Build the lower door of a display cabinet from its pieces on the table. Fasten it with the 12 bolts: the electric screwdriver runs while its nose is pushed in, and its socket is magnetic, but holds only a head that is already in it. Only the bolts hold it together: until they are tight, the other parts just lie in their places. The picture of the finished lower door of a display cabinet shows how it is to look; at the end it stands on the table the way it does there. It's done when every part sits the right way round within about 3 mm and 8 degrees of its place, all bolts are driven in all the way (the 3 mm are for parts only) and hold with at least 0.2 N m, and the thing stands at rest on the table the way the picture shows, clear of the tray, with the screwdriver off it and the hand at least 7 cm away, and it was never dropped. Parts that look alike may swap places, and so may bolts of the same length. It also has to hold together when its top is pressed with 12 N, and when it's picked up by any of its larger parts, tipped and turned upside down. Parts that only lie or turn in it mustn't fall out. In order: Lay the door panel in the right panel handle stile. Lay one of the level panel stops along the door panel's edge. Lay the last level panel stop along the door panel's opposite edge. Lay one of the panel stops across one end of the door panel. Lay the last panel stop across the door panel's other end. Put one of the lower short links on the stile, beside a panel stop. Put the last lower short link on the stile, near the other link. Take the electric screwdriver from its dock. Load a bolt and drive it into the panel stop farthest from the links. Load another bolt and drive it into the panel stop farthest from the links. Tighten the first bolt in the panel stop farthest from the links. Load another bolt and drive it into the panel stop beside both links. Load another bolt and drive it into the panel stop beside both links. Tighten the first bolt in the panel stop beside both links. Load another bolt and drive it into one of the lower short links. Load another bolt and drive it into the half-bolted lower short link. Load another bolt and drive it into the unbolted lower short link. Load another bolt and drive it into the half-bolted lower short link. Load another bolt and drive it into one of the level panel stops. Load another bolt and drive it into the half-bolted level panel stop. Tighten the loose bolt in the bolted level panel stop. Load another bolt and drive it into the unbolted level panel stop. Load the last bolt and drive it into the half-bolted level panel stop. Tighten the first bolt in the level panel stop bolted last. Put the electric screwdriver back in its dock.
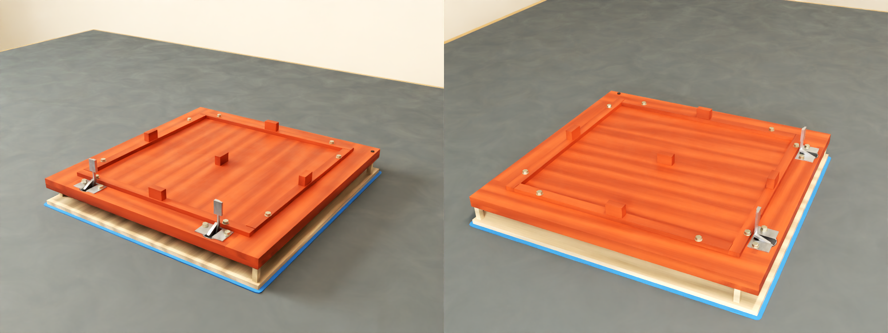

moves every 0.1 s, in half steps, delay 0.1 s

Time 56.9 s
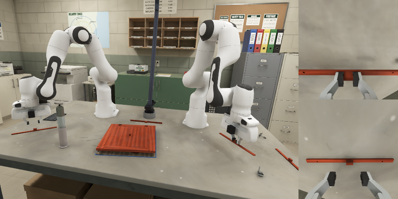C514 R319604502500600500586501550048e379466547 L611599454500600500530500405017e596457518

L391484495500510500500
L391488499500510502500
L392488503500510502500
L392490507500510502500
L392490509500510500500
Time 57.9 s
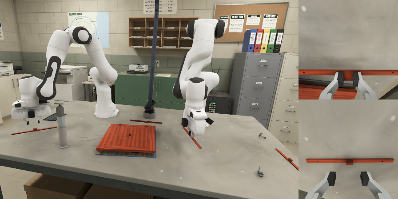C514 R319604502500600500586501550048e379466547 L553593458500600500514500401017e580454525

L396498526500510502500
L397504530500510500500
L399506536500510500500
L399506540500510502500
L404510544500510502500
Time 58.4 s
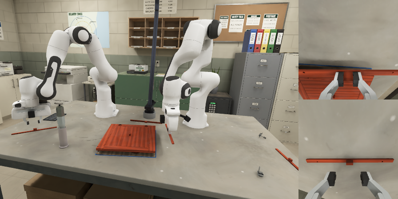C514 R319604502500600500586501550048e379466547 L526593466500600500505500400017e574456524

L406514548500510502500
L420520546500508502500
L436524539500506502500
L459528528502504502500e481518466
L476528517
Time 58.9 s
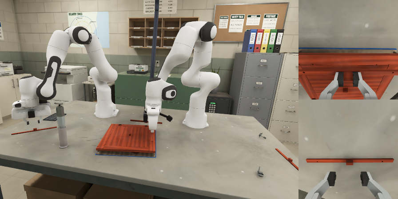C514 R319604502499600500586501550048e379466547 L504598477500600500498500400017e566459518

L491522507500502502500
L496516502
L500510500500500500500
L500504500
hold
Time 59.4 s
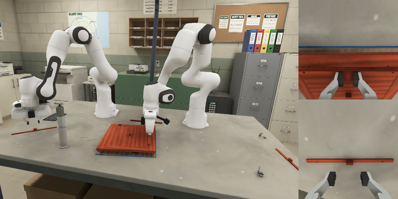C514 R319604502500600500586501550048e379466547 L502603479499600501497501400017e563462513

hold
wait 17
L502506500
L502510500
L500512502
L500508500
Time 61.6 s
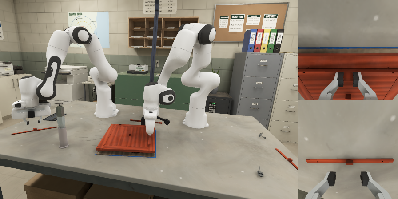C514 R319604502500600500586501550048e379466547 L503604479499600501497501400017e563463512

L500506500
L500504500
hold
L500502500
hold
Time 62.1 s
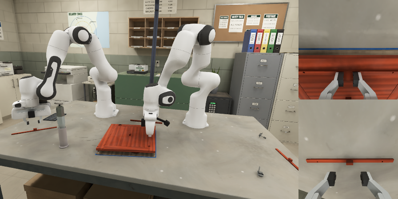C514 R319604502500600500586501550048e379466547 L503605479499600501497501400017e562464511

L500502500
hold
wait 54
L500500500500500500514
L500500500500500500510
hold
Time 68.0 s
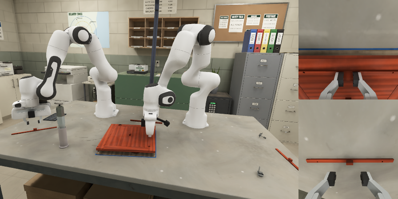C514 R319604502500600500586501550048e379466547 L503606479499600501497501400019e562464511

hold
hold
L500496500
L500490500
L504480498
L508470495500500500521
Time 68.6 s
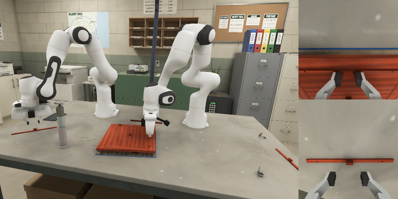C514 R319604502500600500586501550048e379466547 L503605479499600501497501400027e562463511

L517466484
L529466469
L550472455
L565478443
L576486438500502500500
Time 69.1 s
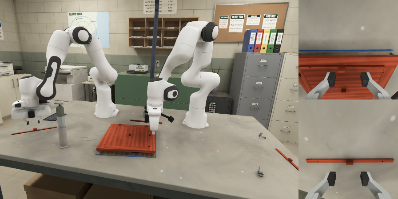C514 R319604502500600500586501550048e379467547 L509597473499600500497500400048e568459518

L582490438
L587492443
L589492445500500498500
L591494449
L594498452
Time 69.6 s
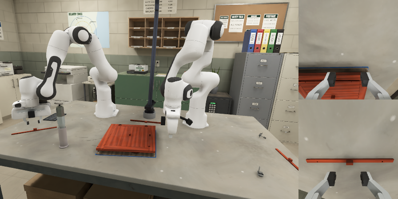C514 R319604502500600500586501550048e379466547 L531594457499600501495501400048e576457519

L594500456500502500500
L596500458
L599500460
L599500462500500498500
L599502464
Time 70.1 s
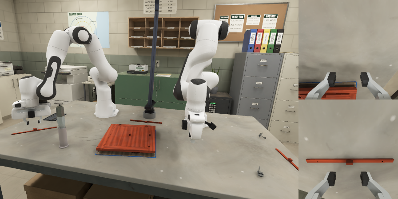C514 R319604502500600500586501550048e379466547 L557593446499600501494501400048e582457517

L599502466
L601502468498500500500
L602502472498502500500
L602504474
L602506474500500498500
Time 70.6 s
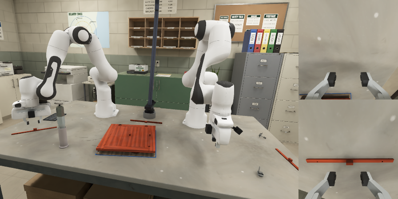C514 R319604502500600500586501550048e379466547 L583594437499600500492500400048e590458514

L602508476500500498500
L604508480
L603508484
L603510484500502500500
L601512488
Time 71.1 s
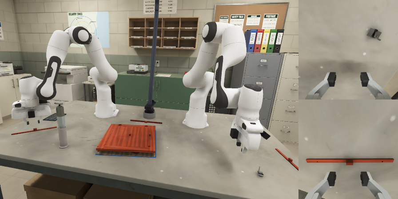C514 R319604502500600500586501550048e379466547 L611596431499600501492501400048e599462510

L604512492
L604510494498500498500
L604510496498502498500
L604510500
L603512502
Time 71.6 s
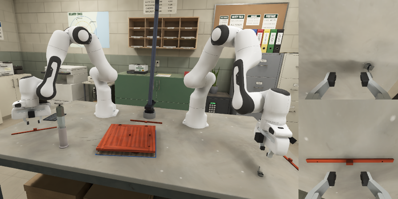C514 R319604502500600500586501550048e379467547 L638599429499600501489500401048e610467506

L603512506
L603514510500500500500
L596512513
L582512516500502498500
L562506514
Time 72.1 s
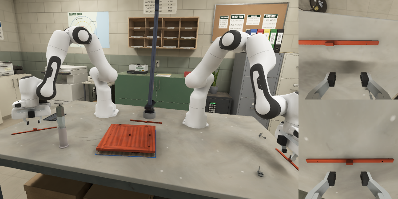C514 R319604502500600500586501550048e379467547 L665602431499600501489501401048e622473505

L541504510
L520502504
L508502501
hold
hold
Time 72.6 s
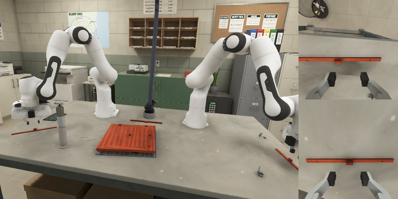C514 R319604502500600500586501550048e379466547 L675604433500600501488501401048e626476505

hold
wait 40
L500500500500500500486
L500504504
L501508510
L504518520
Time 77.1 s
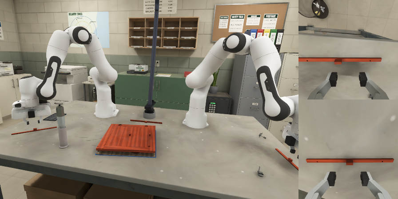C514 R319604502500600500586501550048e379466547 L675604433500600501488501401035e626476505

L505528528
L505534528
L502532522
L501526512
L500522504
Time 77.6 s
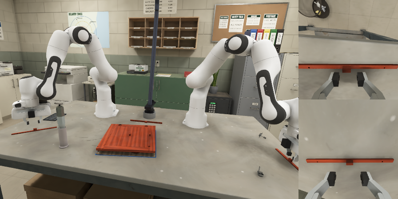C514 R319604502500600500586501550048e379466547 L676611439500600501488501401034e628478505

L500516500
L500508498
L500502500
hold
L500500500500500500466
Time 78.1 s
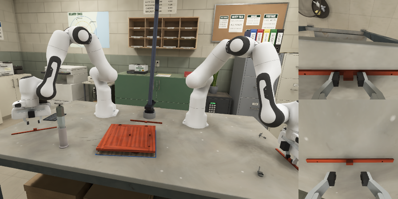C514 R319604502500600500586501550048e379466547 L676614440500600501488501401034e629480504

hold
hold
hold
hold
L500498500
L500492500
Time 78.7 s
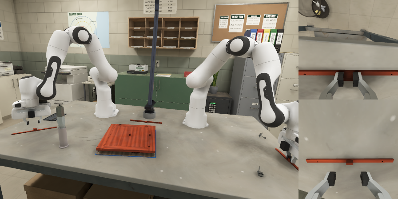C514 R319604502500600500586501550048e379466547 L676614440500600501488501401017e629480504

L500482500
L500472500
L500464500
L500464500
L500470500
